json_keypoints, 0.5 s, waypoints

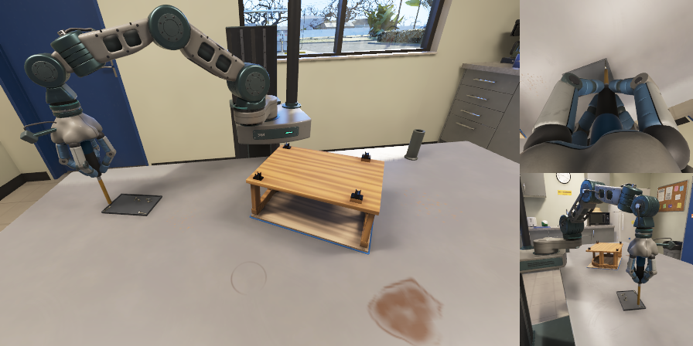R 383 -524 138, 0 0 -100, -98 -18 0, 18, tips 0 -18 155, 19 0 155, 0 18 155, -19 0 155. Base. Camera 1024 -125 448, -86 10 -51, 14 99 -4
{"arm": {"points": [383.2, -524.5, 257.6, 401.3, -520.7, 137.5, 364.0, -527.4, 137.7], "thumb": [0.0, -18.4, 154.9], "index": [18.7, 0.0, 155.1], "middle": [0.0, 18.5, 155.2], "ring": [-18.6, 0.0, 155.2]}, "base": [0.0, 0.0, 0.000]}

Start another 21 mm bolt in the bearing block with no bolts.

{"arm": {"points": [388.4, -528.7, 252.5, 399.3, -526.3, 132.5, 376.7, -530.4, 132.6], "thumb": [1.0, 1.4, 143.0], "index": [-17.3, -1.0, 128.1], "middle": [4.0, -11.5, 135.2], "ring": [13.4, -1.0, 133.2]}, "base": [0.1, 0.0, 0.000]}
